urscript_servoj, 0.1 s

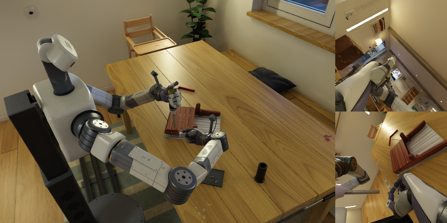R joints 55 59 -70 86 143 -76 16, 441 -193 188, -74 66 -8, 60 61 -52, 0, tips 18 41 106, 19 53 107, 6 45 62, -10 43 56, -22 42 51. L joints 42 3 -48 98 122 -36 19, 395 -201 414, -71 -66 25, -71 65 -27, 0, tips 68 -94 80, 22 -49 87, 5 -45 83, -11 -42 79, -29 -46 75. Torso joints 681. Base. Camera -34 -925 1037, 39 67 -63, 83 -55 -7
servoj([0.9564, 1.0351, -1.2226, 1.4995, 2.5023, -1.3234, 0.2782]) # right
rq_move(255) # right
set_thumb([0.018, 0.041, 0.106]) # right
set_index([0.019, 0.053, 0.107]) # right
set_middle([0.006, 0.045, 0.062]) # right
set_ring([-0.010, 0.043, 0.056]) # right
set_little([-0.022, 0.042, 0.051]) # right
servoj([0.7265, 0.0571, -0.8403, 1.7051, 2.1248, -0.6307, 0.3309]) # left
rq_move(255) # left
set_thumb([0.068, -0.094, 0.080]) # left
set_index([0.022, -0.049, 0.087]) # left
set_middle([0.005, -0.045, 0.083]) # left
set_ring([-0.011, -0.042, 0.079]) # left
set_little([-0.029, -0.046, 0.075]) # left
set_torso([0.681])
set_base([0.000, 0.000, 0.0000])

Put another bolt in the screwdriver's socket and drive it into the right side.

servoj([0.9369, 0.9465, -1.2296, 1.3767, 2.5846, -1.4567, 0.2969]) # right
rq_move(254) # right
set_thumb([0.021, 0.054, 0.097]) # right
set_index([0.021, 0.042, 0.100]) # right
set_ring([-0.010, 0.043, 0.055]) # right
set_little([-0.022, 0.042, 0.050]) # right
servoj([0.7302, 0.0594, -0.8417, 1.7070, 2.1228, -0.6306, 0.3328]) # left
set_thumb([0.065, -0.095, 0.080]) # left
set_index([0.022, -0.048, 0.083]) # left
set_middle([0.005, -0.044, 0.078]) # left
set_ring([-0.011, -0.042, 0.076]) # left
set_little([-0.029, -0.045, 0.074]) # left
set_base([0.000, 0.000, -0.0002])
